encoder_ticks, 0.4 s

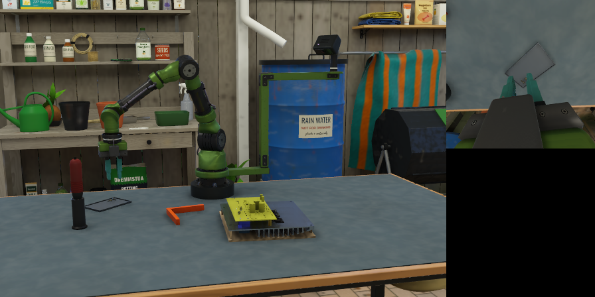R joints 36 24 -48 111 2 64 -119, 87 -369 115, -3 0 -100, 15 -99 0, 26. Camera 1863 -316 510, -97 19 -17, 19 98 -1
2462,2321,1507,3308,2076,2772,696,26

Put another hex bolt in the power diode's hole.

2591,2429,1534,3318,2238,2685,646,26
